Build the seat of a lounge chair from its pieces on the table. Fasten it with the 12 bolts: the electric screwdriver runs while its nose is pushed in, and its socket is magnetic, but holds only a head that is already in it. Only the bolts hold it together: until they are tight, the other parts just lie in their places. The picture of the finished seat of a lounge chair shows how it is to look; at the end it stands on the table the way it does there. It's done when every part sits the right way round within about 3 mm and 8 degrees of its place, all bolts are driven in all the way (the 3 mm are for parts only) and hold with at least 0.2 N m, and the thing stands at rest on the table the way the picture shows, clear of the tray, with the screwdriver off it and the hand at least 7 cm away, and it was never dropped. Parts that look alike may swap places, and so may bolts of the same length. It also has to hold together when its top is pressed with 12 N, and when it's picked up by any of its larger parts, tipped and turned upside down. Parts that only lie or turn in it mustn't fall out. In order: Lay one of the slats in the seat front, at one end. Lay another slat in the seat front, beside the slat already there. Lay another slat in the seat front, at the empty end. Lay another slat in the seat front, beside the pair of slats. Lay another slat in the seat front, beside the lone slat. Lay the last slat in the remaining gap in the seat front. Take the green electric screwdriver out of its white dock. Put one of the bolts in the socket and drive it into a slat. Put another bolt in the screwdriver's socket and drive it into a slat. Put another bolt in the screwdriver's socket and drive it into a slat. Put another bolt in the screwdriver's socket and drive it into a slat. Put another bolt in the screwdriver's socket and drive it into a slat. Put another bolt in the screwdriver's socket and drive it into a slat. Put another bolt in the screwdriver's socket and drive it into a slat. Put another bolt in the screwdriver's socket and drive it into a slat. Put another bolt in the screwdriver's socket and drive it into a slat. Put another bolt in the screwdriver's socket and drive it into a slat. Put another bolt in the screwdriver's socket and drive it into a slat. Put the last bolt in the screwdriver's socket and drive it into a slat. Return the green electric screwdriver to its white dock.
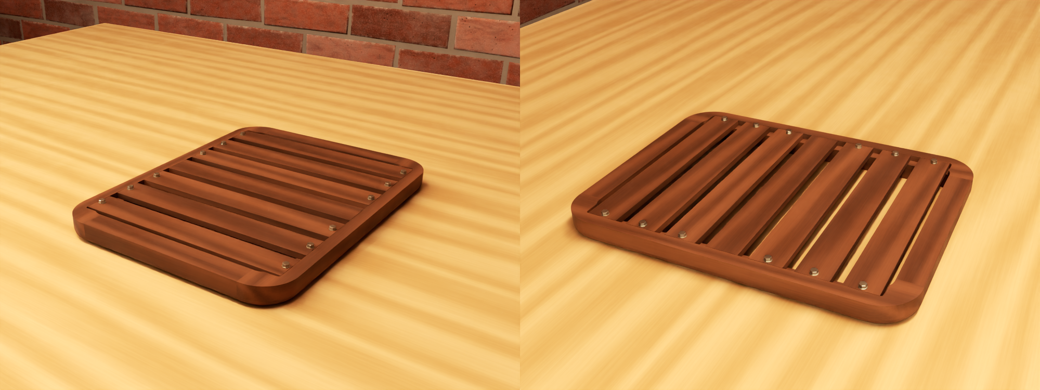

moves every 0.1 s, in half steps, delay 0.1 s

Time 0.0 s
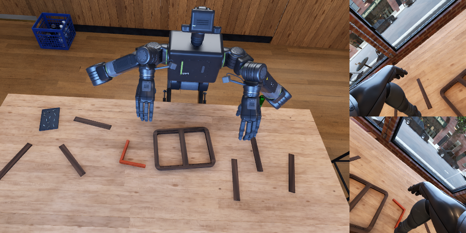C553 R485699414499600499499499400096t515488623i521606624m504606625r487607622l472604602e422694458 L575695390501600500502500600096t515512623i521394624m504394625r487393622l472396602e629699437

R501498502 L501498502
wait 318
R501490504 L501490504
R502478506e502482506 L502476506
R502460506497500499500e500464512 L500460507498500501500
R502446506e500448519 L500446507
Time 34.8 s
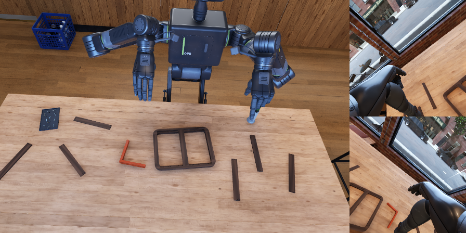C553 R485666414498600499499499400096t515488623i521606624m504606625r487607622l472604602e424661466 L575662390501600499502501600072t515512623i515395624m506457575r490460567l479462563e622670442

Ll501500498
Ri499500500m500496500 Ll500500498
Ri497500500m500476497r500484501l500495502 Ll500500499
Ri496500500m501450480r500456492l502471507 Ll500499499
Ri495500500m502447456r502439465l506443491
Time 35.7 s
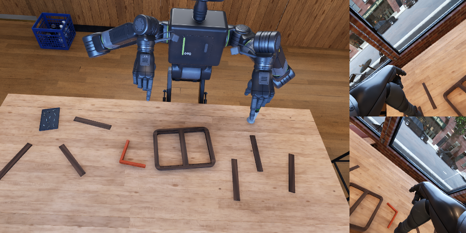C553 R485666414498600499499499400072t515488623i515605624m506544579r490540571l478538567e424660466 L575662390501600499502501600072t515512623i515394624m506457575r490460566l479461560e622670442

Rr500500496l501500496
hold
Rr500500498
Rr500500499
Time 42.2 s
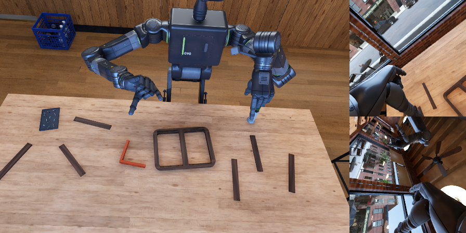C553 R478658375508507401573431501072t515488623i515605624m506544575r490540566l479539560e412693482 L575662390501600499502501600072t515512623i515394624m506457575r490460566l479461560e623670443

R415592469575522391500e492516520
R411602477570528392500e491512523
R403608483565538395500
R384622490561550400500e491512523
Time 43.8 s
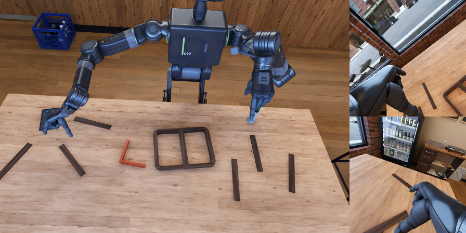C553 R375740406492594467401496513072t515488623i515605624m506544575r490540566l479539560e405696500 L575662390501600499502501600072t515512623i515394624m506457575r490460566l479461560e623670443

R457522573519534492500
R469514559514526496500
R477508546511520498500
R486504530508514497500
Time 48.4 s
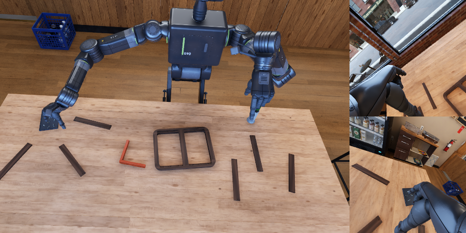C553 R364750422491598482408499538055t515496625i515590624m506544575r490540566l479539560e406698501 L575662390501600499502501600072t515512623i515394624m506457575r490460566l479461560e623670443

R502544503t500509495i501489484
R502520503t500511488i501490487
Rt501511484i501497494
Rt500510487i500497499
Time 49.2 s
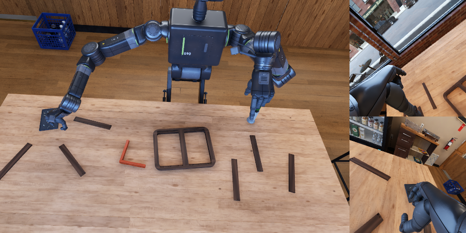C553 R364758422491598482408499539020t516520611i517567606m506544573r490540565l479539559e406700500 L575662390501600499502501600072t515512623i515394624m506457575r490460566l479461560e623670443

Rt500493497i498510503m500500499r500500499l501500500
Rt500489499i497516506m500500502r500500502l500500502
Rt500489501
Rm500500503
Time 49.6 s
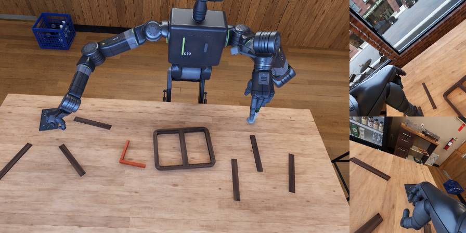C553 R364758422491598482408499539021t517522606i517572607m506543572r490540565l479539558e406700500 L575662390501600499502501600072t515512623i515394624m506457575r490460566l479461560e623670443

Rl500500501
hold
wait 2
B504496500
B511488500
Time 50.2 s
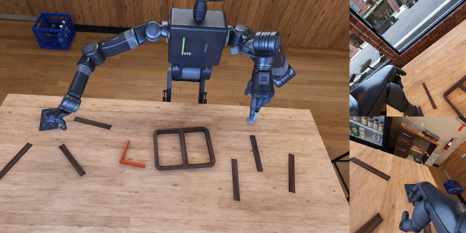C553 R364757422491598482408499539023t517521606i516574607m506543575r490540566l479539560e406700500 L575662390501600499502501600072t515512623i515394624m506457575r490460566l479461560e622670442

B520478500
B528469500
B535462500
B540458500
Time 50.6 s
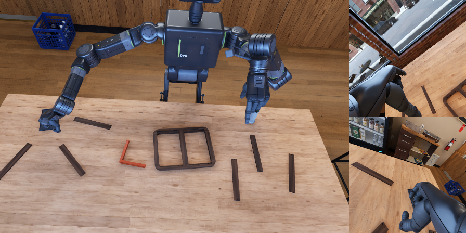C553 R357756416491598482408498539023t517520606i516574607m506543575r490540566l479539560e398700493 L567662384500600499502501600072t515512623i515394624m506457575r490460566l479461560e614670435

B543454500
B543453500
B542454500
B540457499
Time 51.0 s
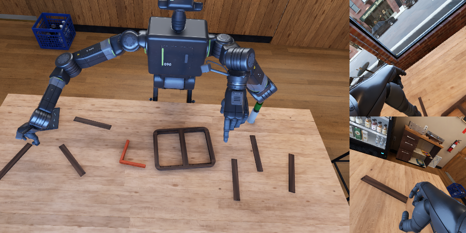C553 R334758395491598483408499539023t517520606i516574607m506543575r490540566l479539560e373700471 L544663363501600499502501600072t515512623i515394624m506457575r490460566l479461560e589670413

B536462499
B530469500
B521478500
B512486500
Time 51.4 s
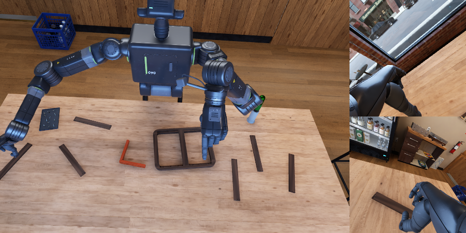C553 R319758382491598483408499539023t517520606i516574607m506543575r490540566l479539560e361700460 L529663350501600499502500600072t515512623i515394624m506457575r490460566l479461560e578670403

hold
hold
hold
hold
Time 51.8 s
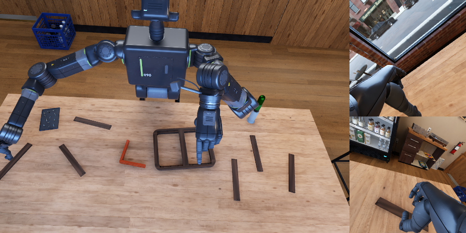C553 R316757380491598482408499539023t517520606i516574607m506543575r490540566l479539560e358700458 L527662348501600499502501600072t515512623i515394624m506457575r490460566l479461560e575670400

hold
hold
hold
hold
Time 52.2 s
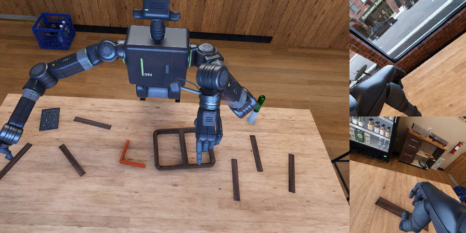C553 R316758379491598483408499539023t517520606i516574607m506543575r490540566l479539560e358700457 L525663347501600499502501600072t515512623i515394624m506457575r490460566l479461560e574670400

hold
hold
hold
hold
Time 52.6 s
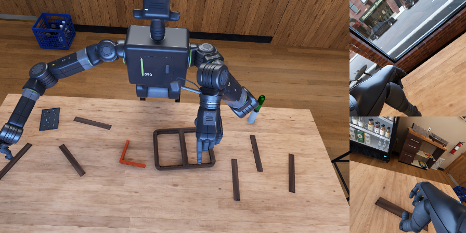C553 R316757380491598482408499539023t517520606i516574607m506543575r490540566l479539560e358700457 L526662348501600499502501600072t515512623i515394624m506457575r490460566l479461560e574670400

hold
hold
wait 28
R501502502
R501516502
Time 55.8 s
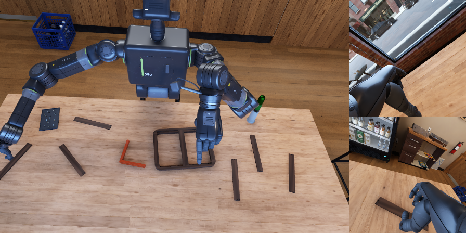C553 R316758380491598482408499539023t517520606i516574607m506543575r490540566l479539560e358700457 L526662347501600499502501600072t515512623i515394624m506457575r490460566l479461560e574670400

R502532503
R503544505
R504550507
R502556506
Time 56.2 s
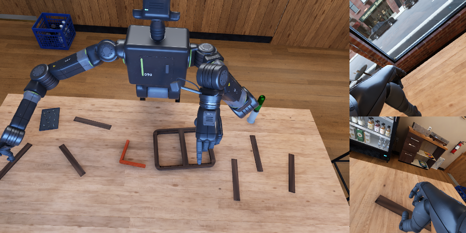C553 R316763380491598483408499539023t517520606i516574607m506543575r490540566l479539560e359703457 L526662347501600499502501600072t515512623i515394624m506457575r490460566l479461560e574670400

R502554506
R502544503
R501530502
R503522501
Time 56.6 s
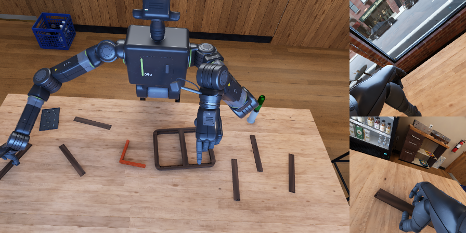C553 R316775381491598483408499539023t517520606i516574607m506543575r490540566l479539560e361708455 L526662347501600499502501600072t515512623i515394624m506457575r490460566l479461560e574670400

R501514502
R501510502
R501504502
R503502501
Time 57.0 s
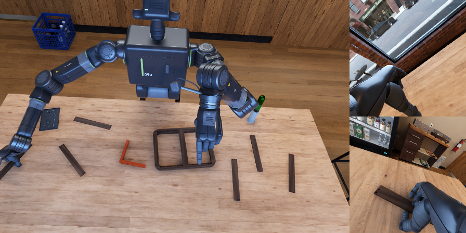C553 R316778380491598482408499539023t517521606i516574607m506543575r490540566l479539560e362709455 L526662347501600499502501600072t515512623i515394624m506457575r490460566l479461560e574670400

hold
L501498502
Rt500504500i500496500
Rt500502500i500498500m500500499
Rt500505499i500496499m500500497r500501498l500500498
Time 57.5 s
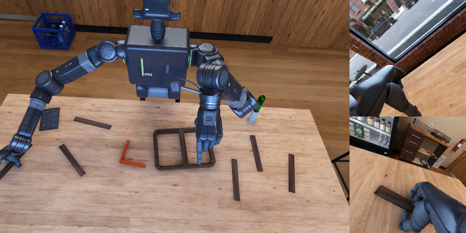C553 R316778380491598482408499539021t517521606i517572607m506543574r490540566l479539560e362709454 L526662347501600499502501600072t515512623i515394624m506457575r490460566l479461560e574670400

Rt501507499i501495498r500500497
Rm500500497l501500497
Rt500505500i500497500m500500497r500500497
Rt500504500i500497500m500500497r500500497l501501497
